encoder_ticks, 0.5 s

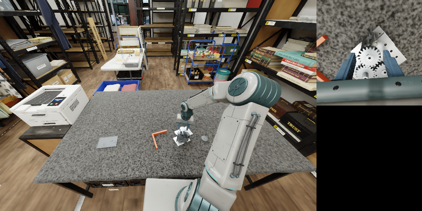R joints 32 34 37 118 -34 39 -141, 501 -18 115, 0 -1 -100, -20 -98 1, 50. Torso joints 505. Base. Camera 8 153 764, 75 2 -66, 3 -100 0
2415,2439,2473,3386,1666,2494,443,50,505,0,0,2048

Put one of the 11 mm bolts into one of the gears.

2397,2401,2509,3386,1699,2529,456,19,505,0,0,2048
